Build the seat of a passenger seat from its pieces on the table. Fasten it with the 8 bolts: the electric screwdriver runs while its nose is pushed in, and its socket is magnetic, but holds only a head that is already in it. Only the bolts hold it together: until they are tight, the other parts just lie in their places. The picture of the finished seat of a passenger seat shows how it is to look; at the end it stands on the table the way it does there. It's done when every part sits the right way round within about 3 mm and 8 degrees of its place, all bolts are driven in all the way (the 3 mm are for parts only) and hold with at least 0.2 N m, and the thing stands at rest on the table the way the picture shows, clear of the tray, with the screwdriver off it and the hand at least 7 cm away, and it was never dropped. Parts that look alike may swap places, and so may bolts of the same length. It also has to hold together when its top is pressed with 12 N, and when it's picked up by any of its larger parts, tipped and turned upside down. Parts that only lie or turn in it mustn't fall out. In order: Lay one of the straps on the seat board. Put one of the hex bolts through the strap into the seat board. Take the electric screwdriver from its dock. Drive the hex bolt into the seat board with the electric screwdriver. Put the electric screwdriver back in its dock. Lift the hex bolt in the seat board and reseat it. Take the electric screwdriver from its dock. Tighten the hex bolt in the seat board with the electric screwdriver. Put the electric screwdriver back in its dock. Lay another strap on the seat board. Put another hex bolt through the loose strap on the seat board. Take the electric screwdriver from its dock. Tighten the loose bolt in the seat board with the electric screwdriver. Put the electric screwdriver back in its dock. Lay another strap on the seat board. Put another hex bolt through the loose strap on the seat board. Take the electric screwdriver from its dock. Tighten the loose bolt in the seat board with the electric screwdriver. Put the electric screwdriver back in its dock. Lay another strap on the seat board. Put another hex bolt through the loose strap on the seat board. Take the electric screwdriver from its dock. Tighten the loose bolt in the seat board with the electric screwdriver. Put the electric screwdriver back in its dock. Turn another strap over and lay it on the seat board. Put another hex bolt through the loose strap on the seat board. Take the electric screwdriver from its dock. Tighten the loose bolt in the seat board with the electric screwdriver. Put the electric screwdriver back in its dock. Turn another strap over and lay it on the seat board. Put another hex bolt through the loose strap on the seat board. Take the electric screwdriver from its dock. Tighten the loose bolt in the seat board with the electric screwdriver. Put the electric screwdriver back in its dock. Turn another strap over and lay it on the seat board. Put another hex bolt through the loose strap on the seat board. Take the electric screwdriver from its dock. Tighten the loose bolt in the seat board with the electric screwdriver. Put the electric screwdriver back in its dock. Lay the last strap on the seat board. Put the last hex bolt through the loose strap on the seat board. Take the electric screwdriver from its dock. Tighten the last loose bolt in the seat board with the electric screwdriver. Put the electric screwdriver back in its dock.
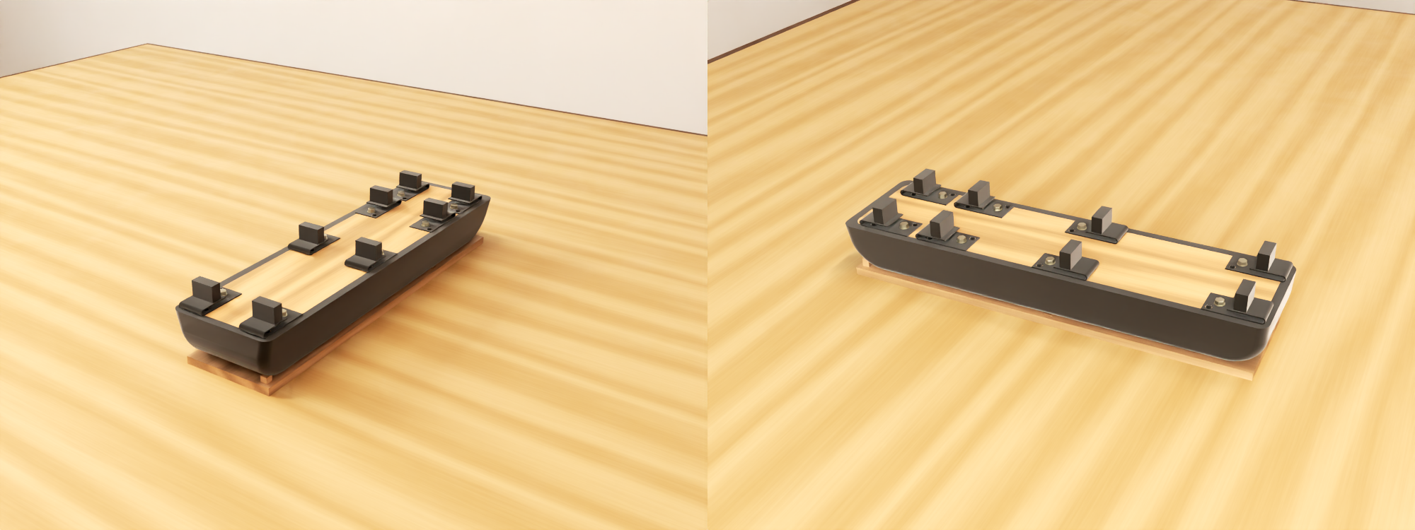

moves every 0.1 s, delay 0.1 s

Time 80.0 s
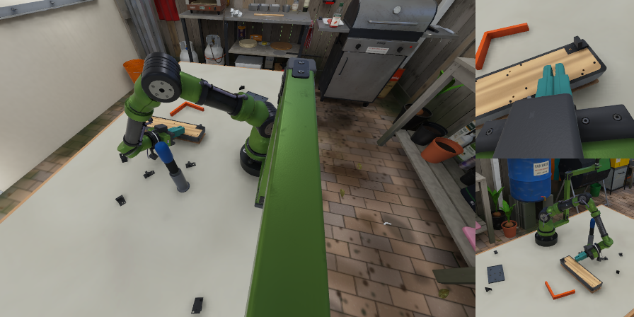C551 R439616387550538578585495448005e462536337

R504496502481493492500
R505497502476490490500
R505498502473487489500
R505499502473485490500
